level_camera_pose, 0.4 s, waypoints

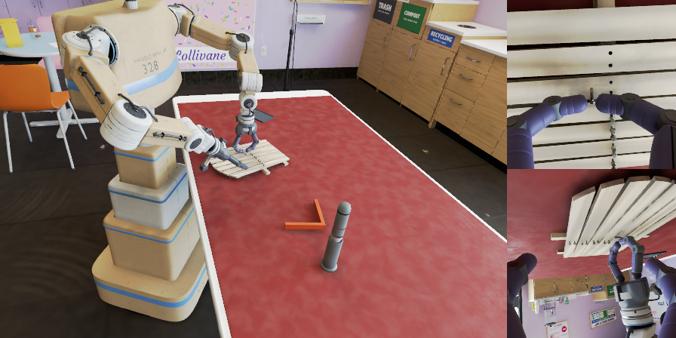R -37 652 1043, 42 65 64, -73 -19 66, 110, tips 0 -64 146, 0 63 147. L 9 735 1218, 0 100 0, 87 0 50, 7, tips 0 12 130, 0 -11 130. Base. Camera 758, 3 56 83, 100 -6 0
R491663511542565564427481566110t500500500i500500500 L502684555500600500587500550007t500500500i500500500 B500500500

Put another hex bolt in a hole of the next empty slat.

R491663511542565564427482566110 L502686554500600500587500550007
